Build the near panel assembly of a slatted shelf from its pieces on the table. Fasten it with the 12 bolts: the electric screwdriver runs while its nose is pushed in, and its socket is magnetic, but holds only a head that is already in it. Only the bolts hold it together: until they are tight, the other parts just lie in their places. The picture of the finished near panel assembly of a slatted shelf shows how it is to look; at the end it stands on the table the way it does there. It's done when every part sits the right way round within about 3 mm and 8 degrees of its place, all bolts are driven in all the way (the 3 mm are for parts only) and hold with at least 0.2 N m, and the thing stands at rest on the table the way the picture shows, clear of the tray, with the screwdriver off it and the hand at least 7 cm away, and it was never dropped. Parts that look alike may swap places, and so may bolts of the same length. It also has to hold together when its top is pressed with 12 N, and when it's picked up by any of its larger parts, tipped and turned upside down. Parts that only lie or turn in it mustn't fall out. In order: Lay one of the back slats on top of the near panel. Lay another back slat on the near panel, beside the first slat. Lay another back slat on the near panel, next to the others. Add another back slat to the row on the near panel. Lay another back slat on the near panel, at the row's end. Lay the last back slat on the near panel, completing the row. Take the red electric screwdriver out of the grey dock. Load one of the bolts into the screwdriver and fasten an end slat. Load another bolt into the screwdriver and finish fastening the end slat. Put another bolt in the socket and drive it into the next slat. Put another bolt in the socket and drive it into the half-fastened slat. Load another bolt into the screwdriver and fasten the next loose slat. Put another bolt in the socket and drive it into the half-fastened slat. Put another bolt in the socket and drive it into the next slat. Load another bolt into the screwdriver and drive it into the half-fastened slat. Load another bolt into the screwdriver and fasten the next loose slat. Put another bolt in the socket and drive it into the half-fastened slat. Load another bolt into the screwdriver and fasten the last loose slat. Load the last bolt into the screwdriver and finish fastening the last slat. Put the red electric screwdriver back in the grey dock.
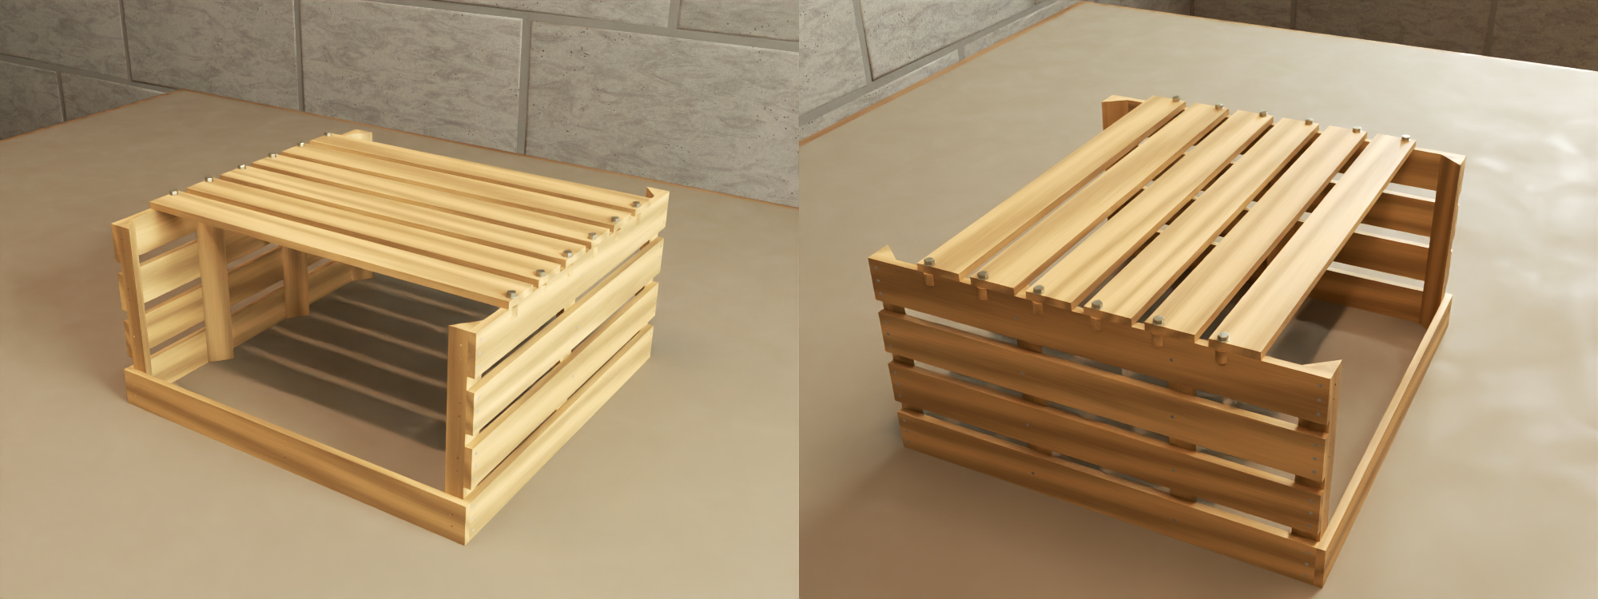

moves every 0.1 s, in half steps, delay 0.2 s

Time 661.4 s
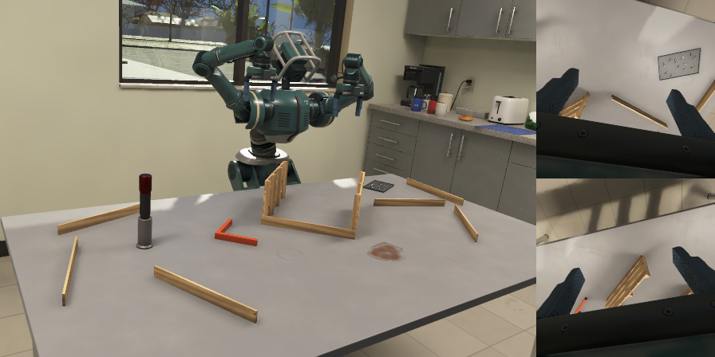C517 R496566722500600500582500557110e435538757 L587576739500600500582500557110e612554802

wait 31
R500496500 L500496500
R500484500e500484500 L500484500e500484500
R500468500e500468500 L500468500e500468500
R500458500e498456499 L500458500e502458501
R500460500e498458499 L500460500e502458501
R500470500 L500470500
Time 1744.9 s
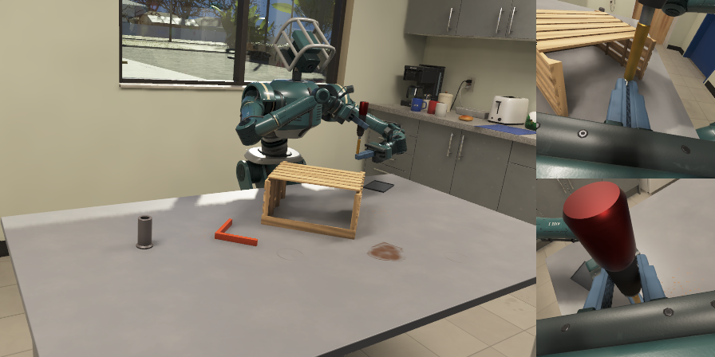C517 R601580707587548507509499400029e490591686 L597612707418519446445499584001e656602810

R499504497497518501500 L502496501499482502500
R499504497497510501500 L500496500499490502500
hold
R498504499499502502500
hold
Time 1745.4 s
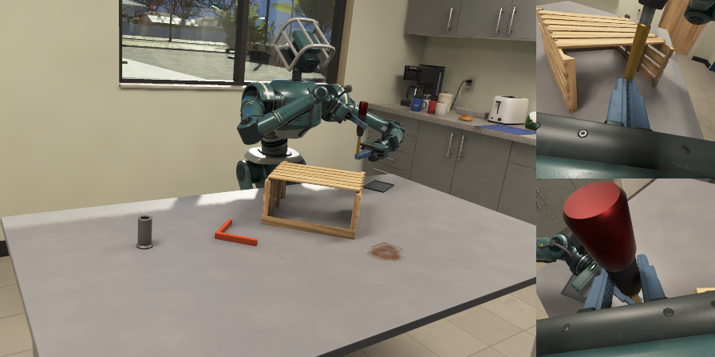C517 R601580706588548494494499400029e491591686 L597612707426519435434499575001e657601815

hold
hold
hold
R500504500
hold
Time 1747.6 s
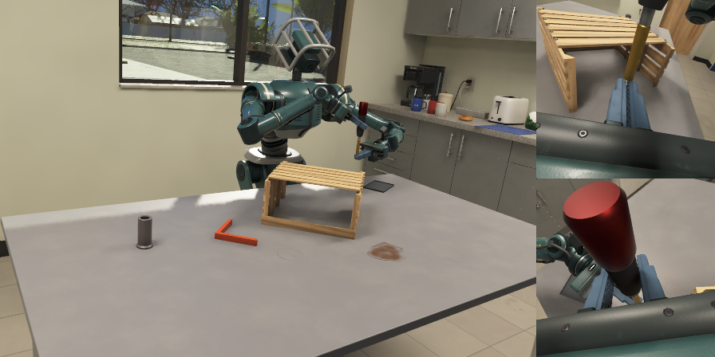C517 R600581706587548494494499400029e492591686 L597612707427519435433499575002e657601815

hold
L500496500
R501502498499498502500 L500496500499502502500
R500500500499494502500 L500496500499506502500
R502500501499488502500 L499498502497512501500
R503500504499480502500 L497498501497520501500
R503500504499474502500 L497498501500528500500
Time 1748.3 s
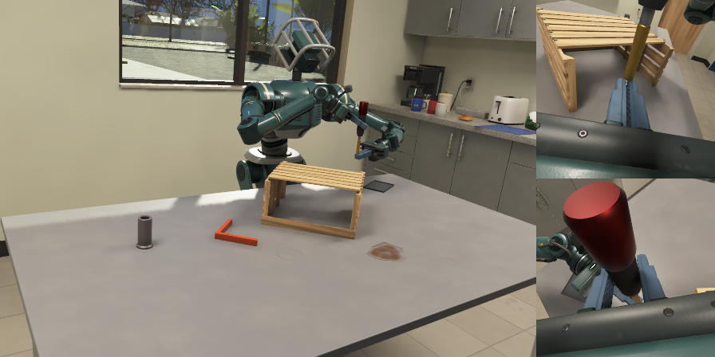C517 R601580707588548497497499400029e491591686 L597611707425519437436499577002e657602814

R500500504500468500500 L496498503500532500500
R497500505501466498500 L498498504500534500500
R497500505498466499500 L499500502500534500500
R498498504498466499500 L500500500499534502500
R498498504498464499500 L502500501500534500500
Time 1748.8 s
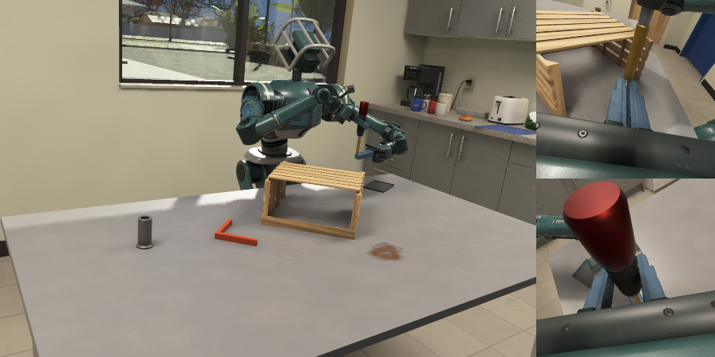C517 R601580708585549520523499403029e491592687 L597611707411519459459499591002e653603803

R497498505498466499500 L502502501500534500500
R497498505498468499500 L501502503500532500500
R496496503501472498500 L501502503500526500500
R497496501501480498500 L502502501501518498500
R497496501498490499500 L500502500501512498500
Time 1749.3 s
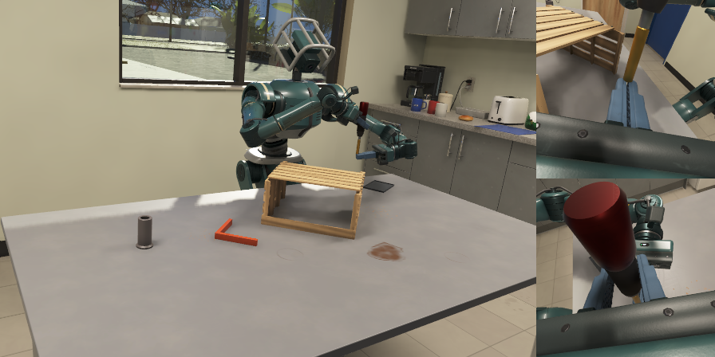C517 R600581709575549545552499414029e496594687 L597611707402518488488499599001e647601788

R500498500497500501500 L500500500500502500500
R501498498500510500500 L500500500500490500500e513498518
R502498496500518500500 L502498501500480500500
R502496496500526500500 L502498501500474500500
R503498495499532502500 L500500500500470500500
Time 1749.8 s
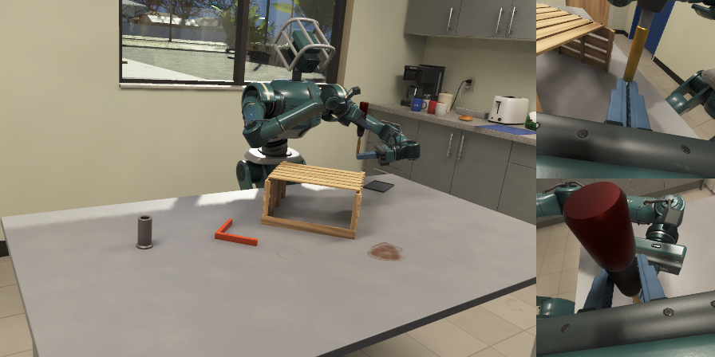C517 R600581709575548546553499415029e495594687 L597611707402518490490499599002e648600789

R501500494497534501500 L500500500500466500500
R501498494497534501500 L500498500500466500500
R500498496497534501500e482480495 L500498500500466500500
R500500496497536501500 L500498500500466500500
R500500496498534499500 L500498500500466500500
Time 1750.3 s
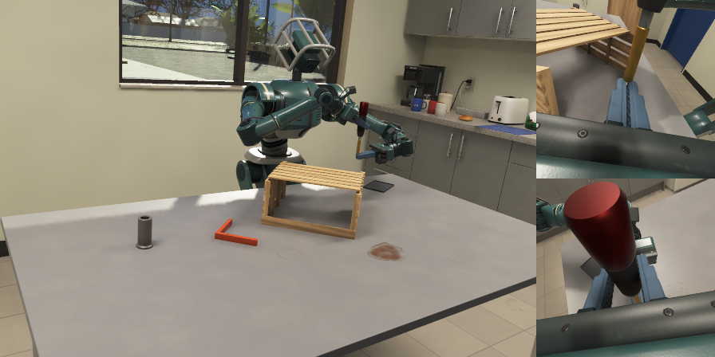C517 R601580708585549522526499404029e490591686 L597611707409518462461499592002e654603804

R498500495500530500500 L502498501500470500500
R498500495500526500500 L502498501500476500500
R497502496500518500500 L502498501499482502500
R498500499499512502500 L500498500499488502500
R498502499499506502500 L500498500500494500500
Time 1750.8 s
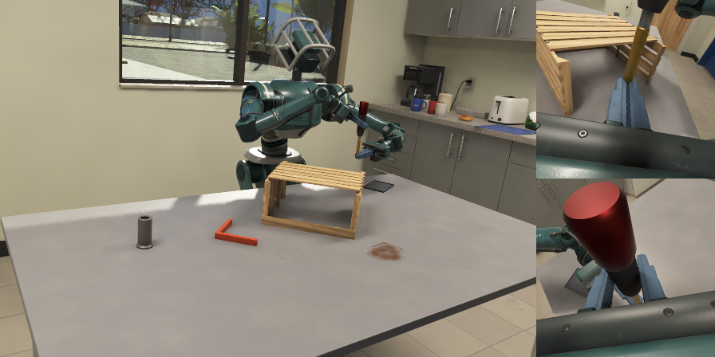C517 R601580707588548498499498400029e490589686 L597611707423518439438499578001e657602814

hold
hold
hold
hold
hold
hold
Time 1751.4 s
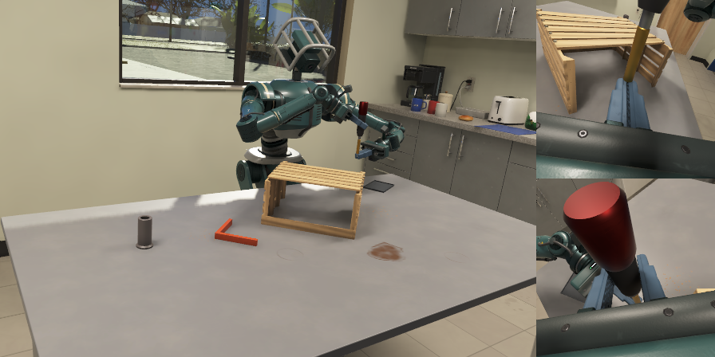C517 R601580707588548495495498400029e490589686 L597611707425518436435499576001e657601815

L502498501499500502514
L502498501500500500506
L500500500
hold
hold
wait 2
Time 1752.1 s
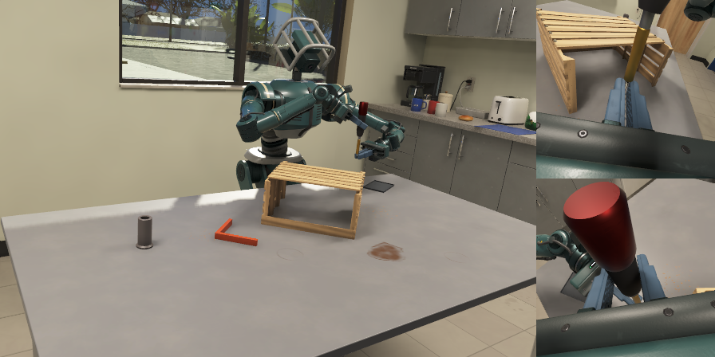C517 R601581707587548495495498400029e490589686 L597611707425519436435499576004e657601814

L499502502
L500506500
L500512500
L500518500
L499518502
L500514500
L498508499
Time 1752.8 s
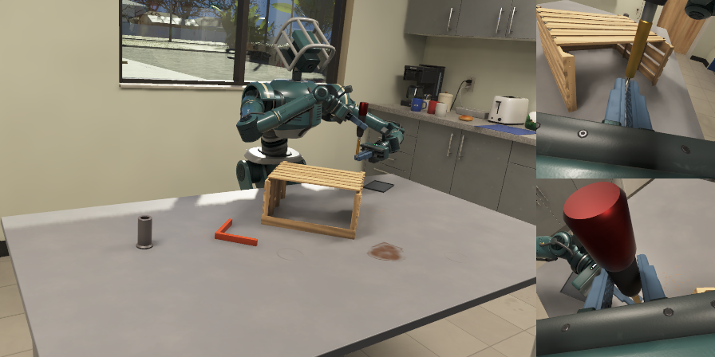C517 R601581707587549495495498400029e491589686 L597614707425518436435499576004e656603815

L498504499
hold
hold
hold
hold
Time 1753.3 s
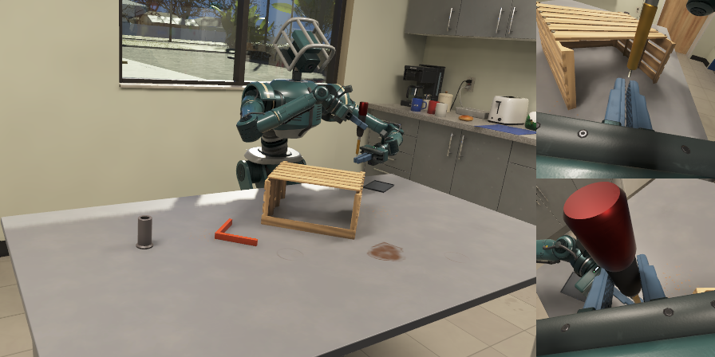C517 R601581707587548495495498400029e491589686 L597616707425518436435499576004e656604815

hold
hold
hold
hold
hold
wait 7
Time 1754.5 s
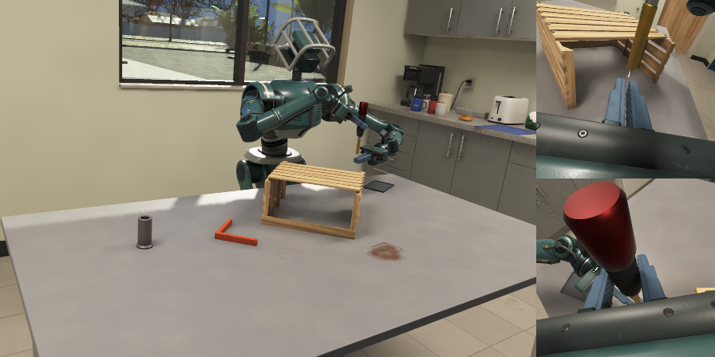C517 R601581707587548495495498400029e491589686 L597616707425518436435499576004e656604815

hold
hold
hold
hold
hold
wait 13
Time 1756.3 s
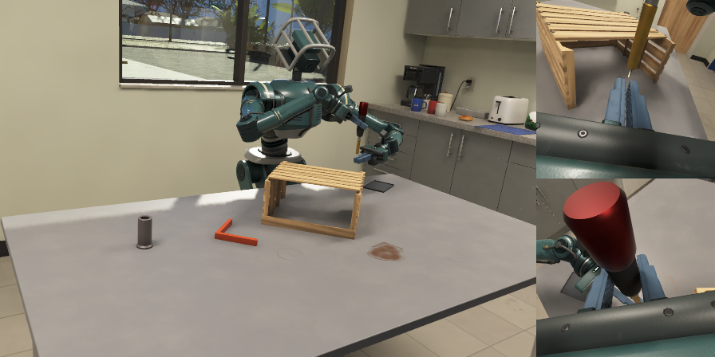C517 R601581707587548495495498400029e491589686 L597616707425518436435499576004e656604815

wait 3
R500496500
hold
R497490496
R491482491
R477474479
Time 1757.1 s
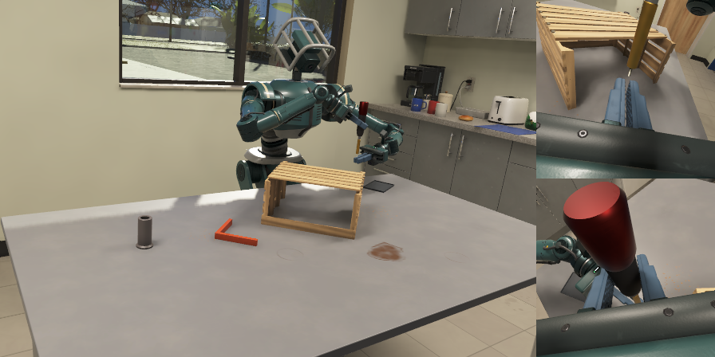C517 R601580706587548495495498400029e491588686 L597616707425518436435499576004e656604815

R462468465500498500500
R448466451
R437470443501498498500
R433474441
R438476441500498500500
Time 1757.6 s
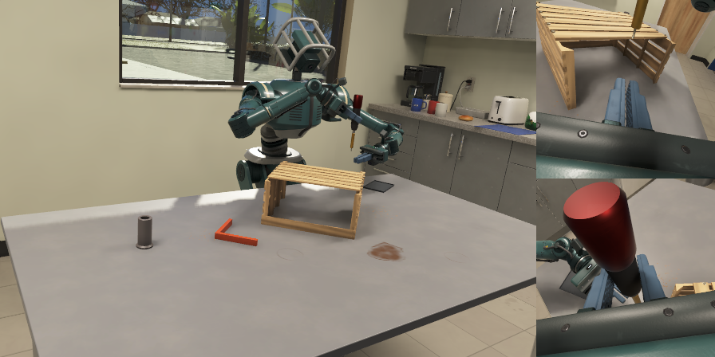C517 R590572696588548496497498400029e479585686 L597616707425518436435499576004e656604815

R440476442
R435480438500498500500
R431484433
R431488433502498501500
R432492439
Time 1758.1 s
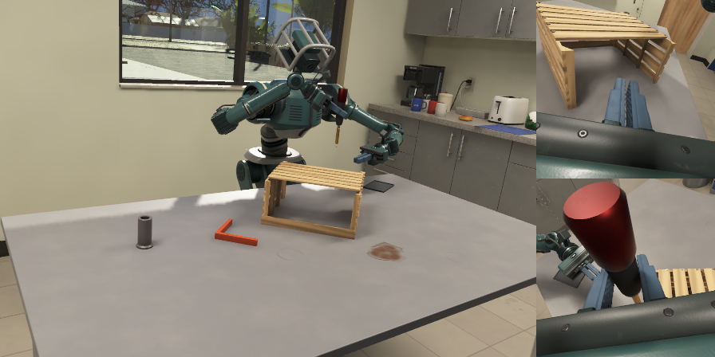C517 R572567679588548498498498400029e464584690 L597616707425518436435499576004e656604815

R430498440500498500500
R430502440
R432504436
R436504436500500500500
R436502436
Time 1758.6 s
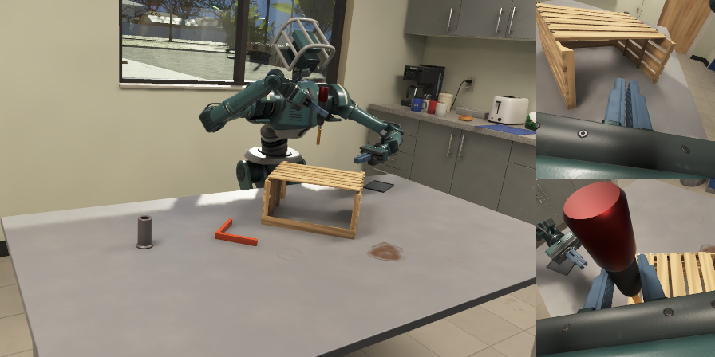C517 R553567662588548499500499400029e453584694 L597616707425518436435499576004e656604815

R434504435500498500500
R431508433
R431512433500498500500
R435514438
R439516440
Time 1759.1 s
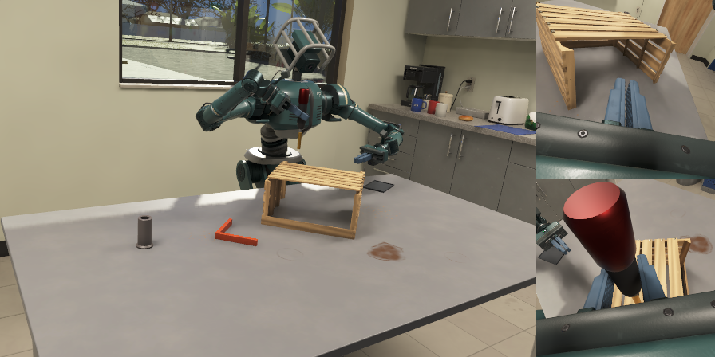C517 R535569645588548501502499400029e451584696 L597616707425518436435499576004e656604815

R440518442500498500500
R439522444
R442530446
R451528455500500500500
R465524467
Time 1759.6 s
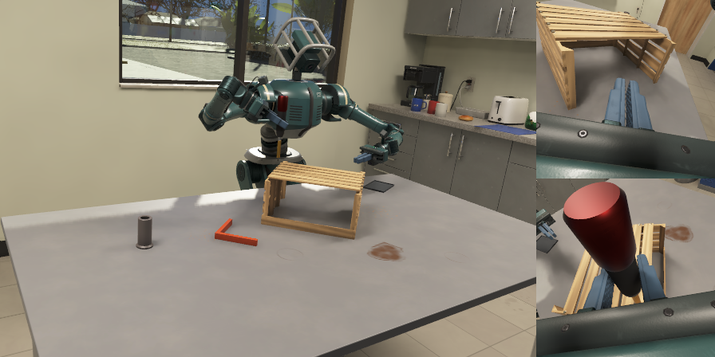C517 R518575629588547502503499400029e455582693 L597616707425518436435499576004e656604815

R479514480500498500500
R491506491
hold
R500498500
hold
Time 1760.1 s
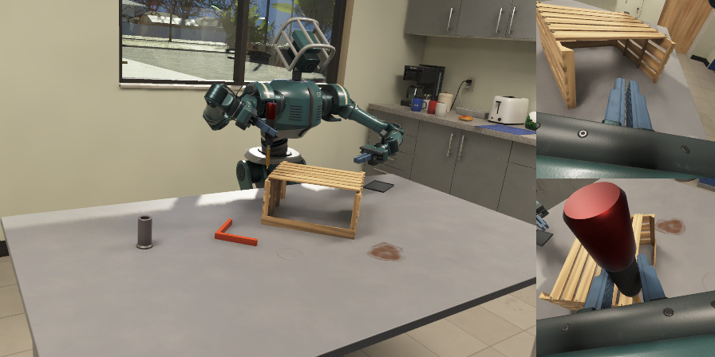C517 R513579624588547503504499400029e459581691 L597616707425518436435499576004e656604815

hold
hold
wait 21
R499500506 L496498498
R502504514 L489496495
R507514530 L475492487500502500500
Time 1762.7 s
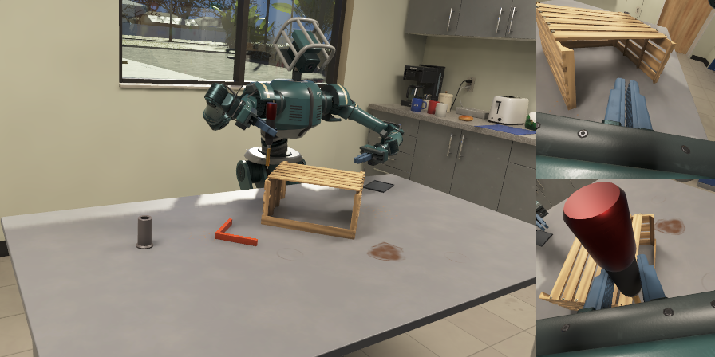C517 R513579624588547503504499400029e458581692 L597616707425518436435499576004e656604814

R512522542 L460488477500504500500
R510524541 L447480468500504500500
R509520531 L436472463498504499500e491480439
R506514519e477500515 L431470463500504500500
R503508508 L430472462500504500500
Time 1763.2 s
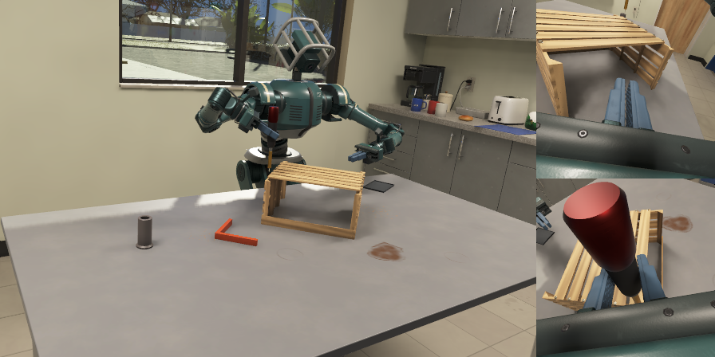C517 R515583632588547503504499400029e448586698 L587612701424518438437499577004e654602803

R501504503 L429472459500504500500
R499504502 L428472457500504500500
R498504499 L425474457500504500500
R500502500 L424476459
R502502501 L426478460500502500500
